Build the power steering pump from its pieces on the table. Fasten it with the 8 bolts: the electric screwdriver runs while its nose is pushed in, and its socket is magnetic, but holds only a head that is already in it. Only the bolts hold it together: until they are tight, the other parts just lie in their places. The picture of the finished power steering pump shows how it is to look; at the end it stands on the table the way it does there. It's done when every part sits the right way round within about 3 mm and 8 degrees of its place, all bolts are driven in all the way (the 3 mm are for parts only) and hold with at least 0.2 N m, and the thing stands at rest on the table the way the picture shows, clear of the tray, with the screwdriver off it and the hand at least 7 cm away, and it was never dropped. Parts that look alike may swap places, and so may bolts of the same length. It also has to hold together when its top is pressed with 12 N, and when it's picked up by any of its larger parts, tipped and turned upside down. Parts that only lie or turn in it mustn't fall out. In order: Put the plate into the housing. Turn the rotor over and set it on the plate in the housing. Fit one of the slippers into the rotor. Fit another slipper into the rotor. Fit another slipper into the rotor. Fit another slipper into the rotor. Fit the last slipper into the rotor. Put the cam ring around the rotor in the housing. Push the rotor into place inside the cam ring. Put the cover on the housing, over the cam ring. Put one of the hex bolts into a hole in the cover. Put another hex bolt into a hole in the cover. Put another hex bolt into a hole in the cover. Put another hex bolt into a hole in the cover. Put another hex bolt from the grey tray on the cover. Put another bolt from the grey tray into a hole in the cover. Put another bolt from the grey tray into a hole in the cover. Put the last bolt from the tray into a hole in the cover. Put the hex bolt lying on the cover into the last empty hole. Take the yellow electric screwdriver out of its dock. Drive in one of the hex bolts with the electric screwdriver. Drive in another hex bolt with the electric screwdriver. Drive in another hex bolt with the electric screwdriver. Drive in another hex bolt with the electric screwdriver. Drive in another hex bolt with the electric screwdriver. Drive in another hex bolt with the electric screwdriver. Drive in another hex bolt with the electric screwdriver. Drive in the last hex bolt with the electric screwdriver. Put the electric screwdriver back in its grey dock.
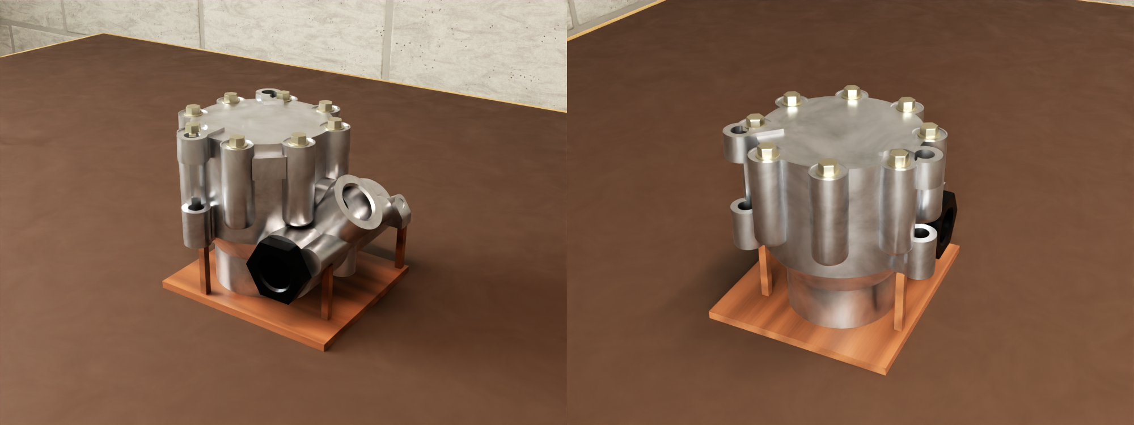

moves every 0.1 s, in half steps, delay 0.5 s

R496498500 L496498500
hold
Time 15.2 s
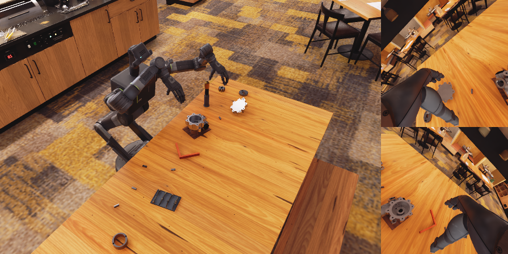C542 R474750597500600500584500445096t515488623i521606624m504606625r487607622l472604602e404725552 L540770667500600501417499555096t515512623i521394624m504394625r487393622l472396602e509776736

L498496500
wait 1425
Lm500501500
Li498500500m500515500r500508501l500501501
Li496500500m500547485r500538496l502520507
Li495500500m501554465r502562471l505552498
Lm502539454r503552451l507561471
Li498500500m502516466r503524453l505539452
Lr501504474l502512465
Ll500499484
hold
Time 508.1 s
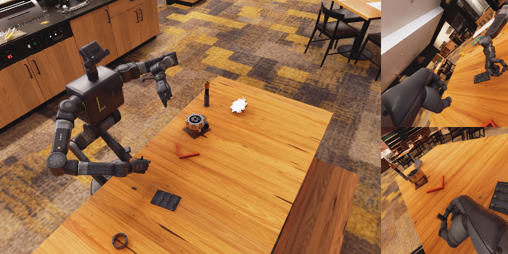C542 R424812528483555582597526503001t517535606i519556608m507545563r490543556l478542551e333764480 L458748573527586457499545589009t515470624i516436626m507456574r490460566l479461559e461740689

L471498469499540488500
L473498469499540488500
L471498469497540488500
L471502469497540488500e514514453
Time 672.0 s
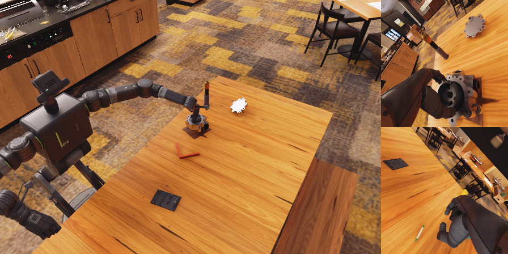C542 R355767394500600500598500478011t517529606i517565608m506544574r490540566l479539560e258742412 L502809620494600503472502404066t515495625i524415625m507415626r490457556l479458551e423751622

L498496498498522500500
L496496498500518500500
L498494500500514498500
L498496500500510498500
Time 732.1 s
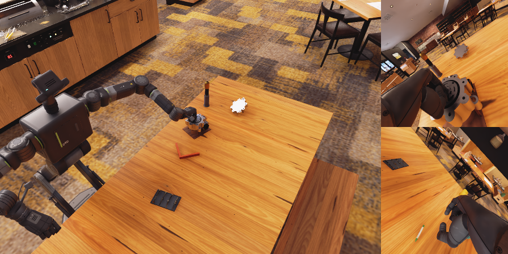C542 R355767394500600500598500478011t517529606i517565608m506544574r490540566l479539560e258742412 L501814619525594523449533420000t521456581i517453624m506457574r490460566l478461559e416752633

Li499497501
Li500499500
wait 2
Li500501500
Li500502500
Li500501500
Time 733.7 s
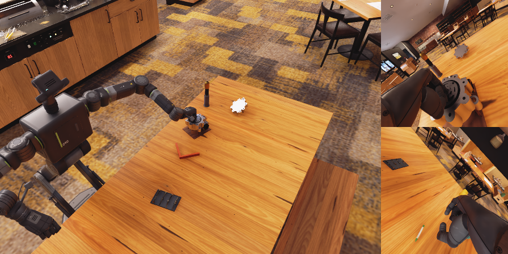C542 R355767394500600500598500478011t517529606i517565608m506544574r490540566l479539560e258742412 L501814619525594523449533420000t521456580i518454624m506457574r490460566l478461559e416752633

Li500501500
hold
hold
hold
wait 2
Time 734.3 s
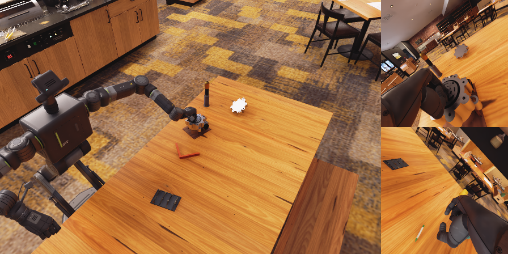C542 R355767394500600500598500478011t517529606i517565608m506544574r490540566l479539560e258742412 L501814619525594523449533420000t521456581i517453624m506457574r490460566l478461559e416752633

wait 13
L498500498
hold
hold
hold
hold
hold
hold
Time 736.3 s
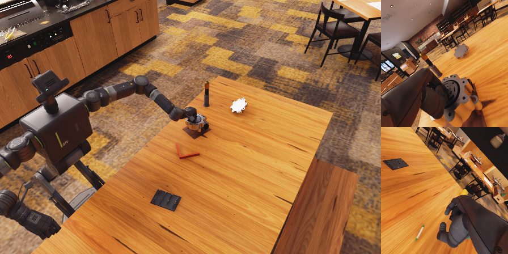C542 R355767394500600500598500478011t517529606i517565608m506544574r490540566l479539560e258742412 L501814619525594523449533420000t521456581i517452624m506457574r490460566l478461559e416752633

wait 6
Li500501500
hold
hold
hold
Li500499500
hold
hold
hold
Li499498501
hold
Li499497501
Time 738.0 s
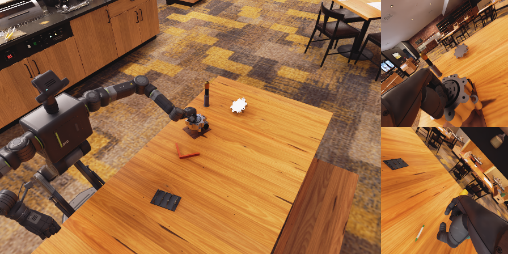C542 R355767394500600500598500478011t517529606i517565608m506544574r490540566l479539560e258742412 L501814619525594523449533420000t521456580i518454624m506457574r490460566l478461559e416752633

Li500499500
hold
hold
Li500498501
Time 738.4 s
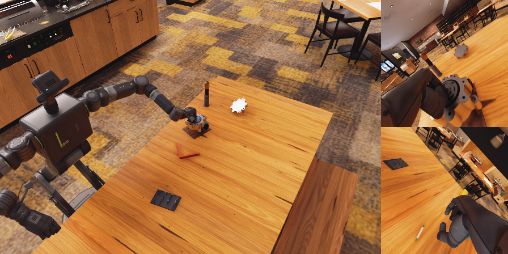C542 R355767394500600500598500478011t517529606i517565608m506544574r490540566l479539560e258742412 L501814619525594523449533420000t521456581i517453624m506457574r490460566l478461559e416752633

Li500500501
Li500501500
hold
hold
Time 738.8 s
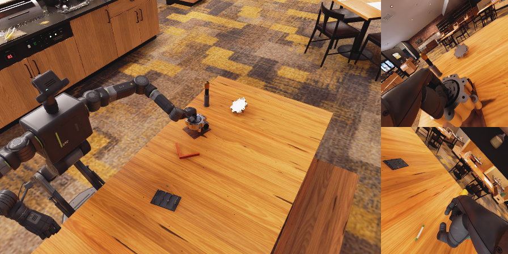C542 R355767394500600500598500478011t517529606i517565608m506544574r490540566l479539560e258742412 L501814619525594523449533420000t521456581i517451625m506457574r490460566l478461559e416752633

hold
hold
hold
hold
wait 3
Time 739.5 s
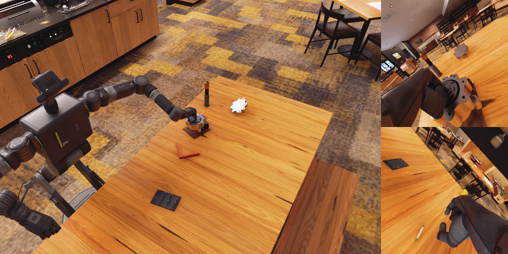C542 R355767394500600500598500478011t517529606i517565608m506544574r490540566l479539560e258742412 L501814619525594523449533420000t521456581i517452625m506457574r490460566l478461559e416752633

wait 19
L502498498
hold
hold
hold
hold
hold
hold
hold
hold
hold
hold
hold
hold
Li500501500
hold
hold
hold
hold
L498498500
hold
hold
hold
hold
hold
hold
hold
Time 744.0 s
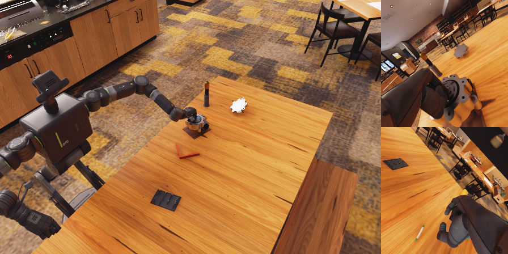C542 R355767394500600500598500478011t517529606i517565608m506544574r490540566l479539560e258742412 L501814619525594523449533420000t521456581i517452625m506457574r490460566l478461559e416752633

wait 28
L500498502
L498496506498500502500
L498492506
L498484504
L500476500
L500470500
L500468498
L498466500
L500472500
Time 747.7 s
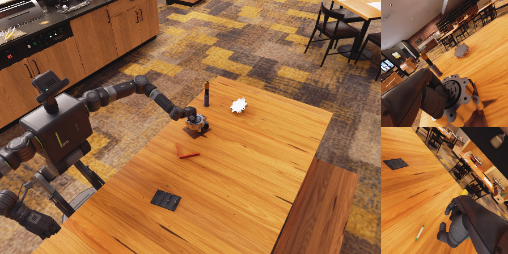C542 R355767394500600500598500478011t517529606i517565608m506544574r490540566l479539560e258742412 L501813619524594522449532420000t521456581i517453624m506457574r490460566l478461559e415752633

L500484500
hold
hold
hold
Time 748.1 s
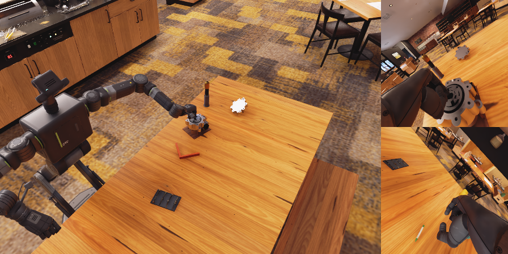C542 R355767394500600500598500478011t517529606i517565608m506544574r490540566l479539560e258742412 L501807619524594522449532420000t521456581i517453624m506457574r490460566l478461559e414751635

hold
hold
hold
hold
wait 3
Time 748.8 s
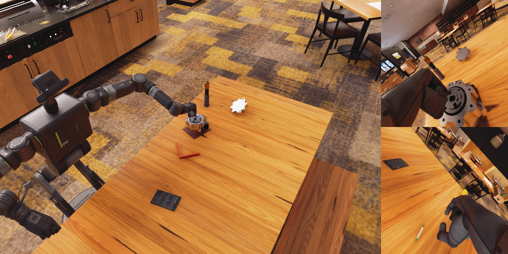C542 R355767394500600500598500478011t517529606i517565608m506544574r490540566l479539560e258742412 L501806619524594522449532420000t521456581i517453624m506457574r490460566l478461559e414750635

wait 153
L498486500
L498464500
L494446494500506502500
L485446481500520504500
L477454471502530506500
L474466463502536506500
L472472459502538508500
L472476459502540508500
L472476459502540508500
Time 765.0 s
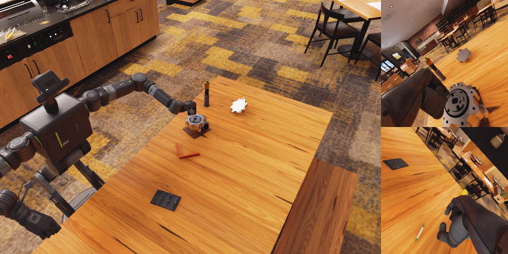C542 R355767394500600500598500478011t517529606i517565608m506544574r490540566l479539560e258742412 L500799618524595522447531421000t521456581i517453624m506457574r490460566l478461559e412748637

L472476461502540508500
L472476461502538508500
L472478461502538508500
L474478459502540508500
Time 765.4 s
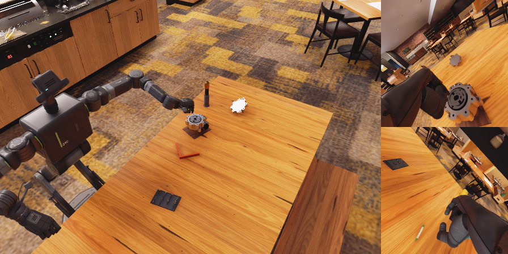C542 R355767394500600500598500478011t517529606i517565608m506544574r490540566l479539560e258742412 L495792611524595517428530437000t521456581i517453624m506457574r490460566l478461559e406746642

L474476461502540508500
L474476461502540508500
L472476459502540510500
L472476457502540510500
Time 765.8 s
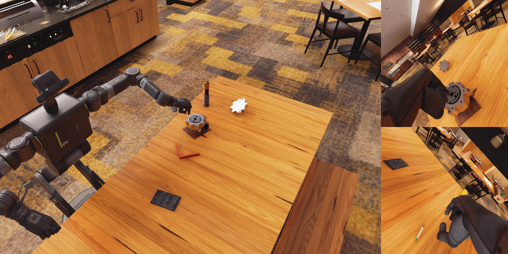C542 R355767394500600500598500478011t517529606i517565608m506544574r490540566l479539560e258742412 L489788603523597512412526459000t521456581i517453624m506457574r490460566l478461559e402744646

L472476457502538508500
L472476457500538508500
L472478459500540508500e494506504
L472478461502540508500
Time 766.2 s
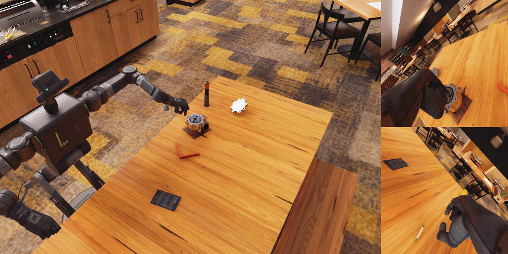C542 R355767394500600500598500478011t517529606i517565608m506544574r490540566l479539560e258742412 L484784595521598508404522485000t521456581i517453624m506457574r490460566l478461559e398743649

L474478461502540508500
L476474461502540508500
L476476461502540510500
L476476461502538510500
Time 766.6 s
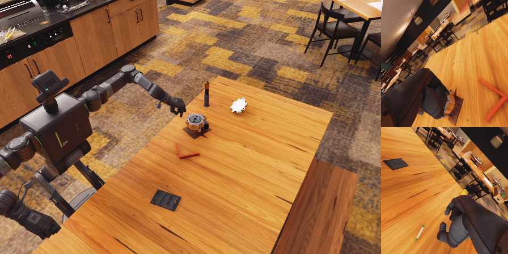C542 R355767394500600500598500478011t517529606i517565608m506544574r490540566l479539560e258742412 L478779587516599504402516511000t521456581i517453624m506457574r490460566l478461559e396742650

L474478459502538508500
L474478459502540508500
L474478459502540508500
L474480461502538508500e521492485
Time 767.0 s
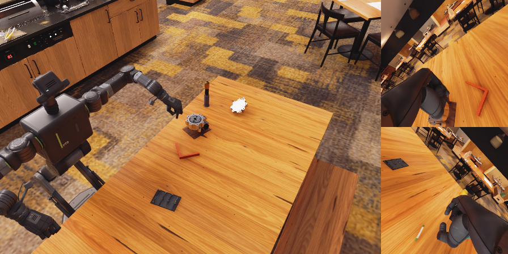C542 R355767394500600500598500478011t517529606i517565608m506544574r490540566l479539560e258743412 L472775579512599501408510537000t521456581i517453624m506457574r490460566l478461559e397743649

L476482467502532508500
L479484471502528506500
L485488477502522506500
L491490484500516504500
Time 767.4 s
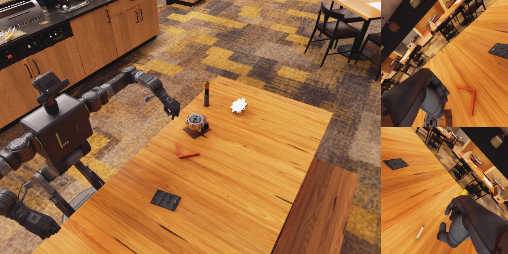C542 R355767394500600500598500478011t517529606i517565608m506544574r490540566l479539560e258743412 L467771571506600500421505561000t521456581i517453624m506457574r490460566l478461559e401743647

L496494492
hold
hold
hold
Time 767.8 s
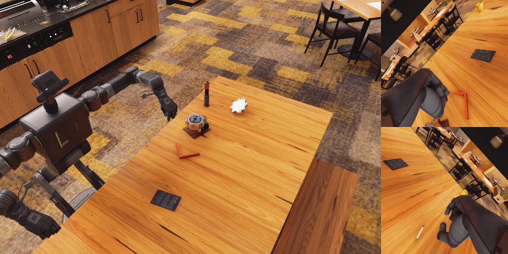C542 R355767394500600500598500478011t517529606i517565608m506544574r490540566l479539560e258742412 L462767565502600501436501576000t521456581i517453624m506457574r490460566l478461559e404742644

L500500500
B500501500
B500504500
B500508500
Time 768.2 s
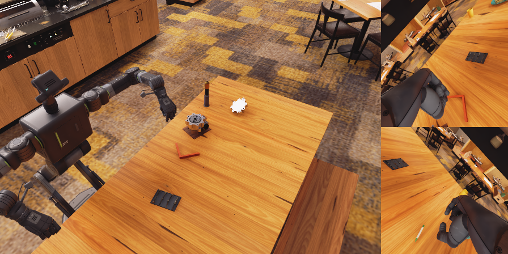C542 R355767394500600500598500478011t517529606i517565608m506544574r490540566l479539560e258742412 L461766563501600501439500580000t521456581i517453624m506457574r490460566l478461559e405742643

B500513500
B501519500
B501524500
B501529500
B500534500
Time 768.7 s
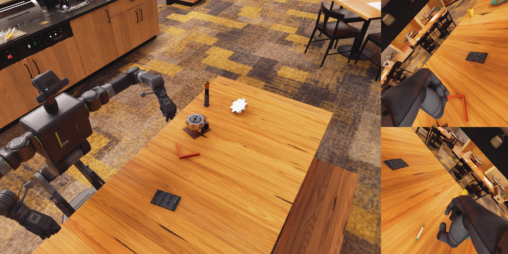C542 R355767395500600500598500478011t517529606i517565608m506544574r490540566l479539560e259742413 L462766564501600501439500579000t521456581i517453624m506457574r490460566l478461559e406742645

B500539500
B501543500
B501548499
B501552499
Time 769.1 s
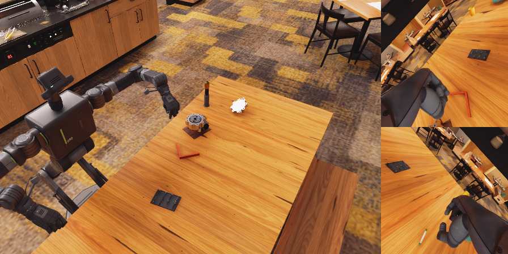C542 R361767403500600500598500478011t517529606i517565608m506544574r490540566l479539560e264742421 L467767572501600501439500579000t521456581i517453624m506457574r490460566l478461559e411742653

B501556500
B501558500
B501561500
B501565500
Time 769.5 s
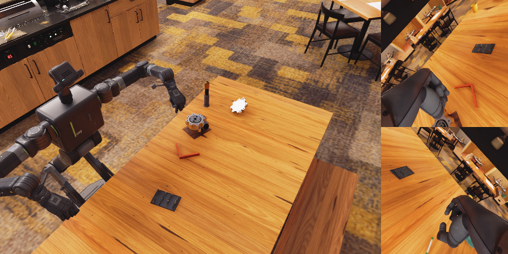C542 R370767418500600500598499478011t517529606i517565608m506544574r490540566l479539560e274742436 L477766587501600501439500579000t521456581i517453624m506457574r490460566l478461559e421742667

B501568500
B502570499
B502570499
B501573500
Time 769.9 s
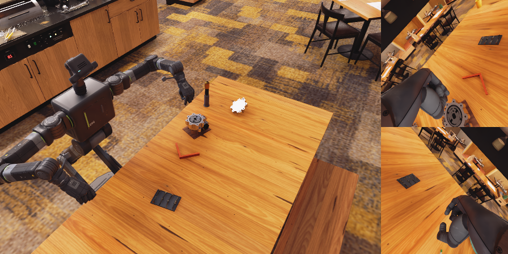C542 R383767438500600500597500478011t517529606i517565608m506544574r490540566l479539560e287742456 L490766607501600501439500580000t521456581i517453624m506457574r490460566l478461559e434742687

B501574500
B501574500
B502574500
B501574500
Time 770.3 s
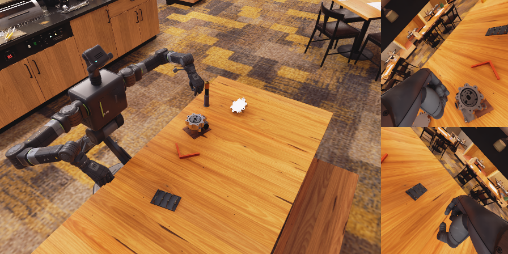C542 R399767462500600500597500478011t517529606i517565608m506544574r490540566l479539560e303742480 L506767631501600500440500580000t521456581i517453624m506457574r490460566l478461559e451742711

B501573499
B501571499
B502569500
B502568500
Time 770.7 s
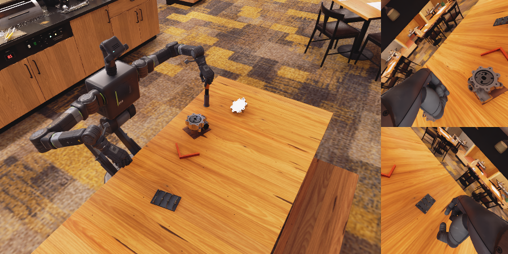C542 R416767488500600500597500478011t517529606i517565608m506544574r490540566l479539560e320742505 L523767656501600500440500580000t521456581i517453624m506457574r490460566l478461559e468742737

B501566500
B501563500
B501560500
B501557499
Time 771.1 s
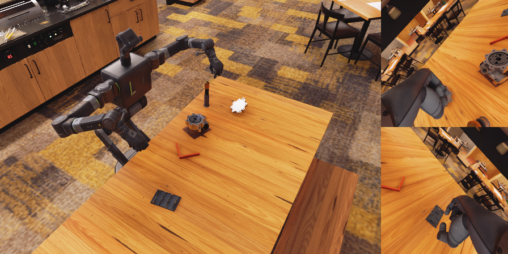C542 R433767512500600499597500477011t517529606i517565608m506544574r490540566l479539560e336742530 L540767681501600500440500580000t521456581i517453624m506457574r490460566l478461559e484742761

B501552499
B501549500
B501544500
B501540500
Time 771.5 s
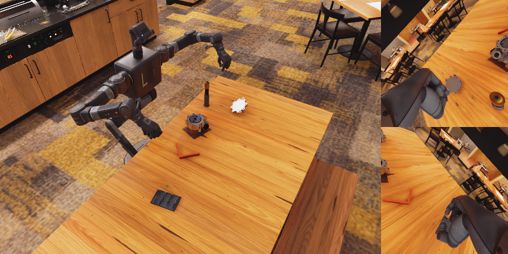C542 R448767535500600499597500477011t517529606i517565608m506544574r490540566l479539560e351742553 L555767703500600500440500580000t521456581i517453624m506457574r490460566l478461559e499742784

B501535500
B500531500
B500525500
B500520500
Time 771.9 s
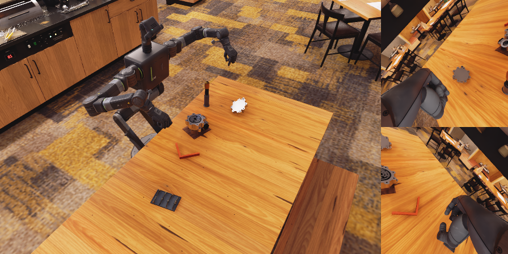C542 R459767552500600499597500477011t517529606i517565608m506544574r490540566l479539560e363742570 L567767720500600500440500580000t521456581i517453624m506457574r490460566l478461559e511742801

B501515500
B500510500
hold
hold
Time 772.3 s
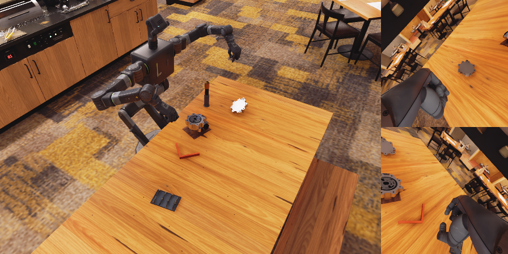C542 R467767563500600499597500477011t517529606i517565608m506544574r490540566l479539560e370742581 L574767731500600500440500580000t521456581i517453624m506457574r490460566l478461559e518742812

hold
hold
hold
hold
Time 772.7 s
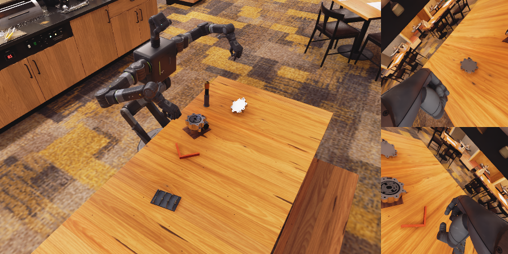C542 R469767567500600499597500477011t517529606i517565608m506544574r490540566l479539560e372742585 L577767735500600500440500580000t521456581i517453624m506457574r490460566l478461559e521742815

hold
hold
hold
hold
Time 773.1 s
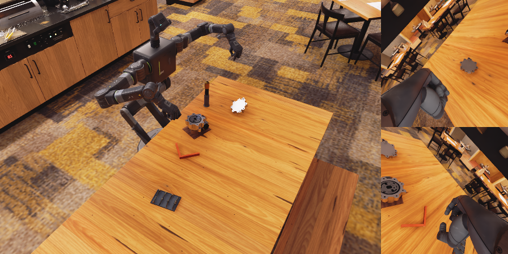C542 R469767566500600500597500477011t517529606i517565608m506544574r490540566l479539560e372742585 L576766735501600501440500580000t521456581i517453624m506457574r490460566l478461559e521742815

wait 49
Li500498500
Lt499501511i498484504m500498506r500500502
Lt496516534i498456503m499485527r499499516l500501508
Lt496545540i502432490m498450540r497471544l498491533
Lt496572517i503437479m498429528r497434544l494454544
Lt497562495i503463482m499435506r499419519l492418516
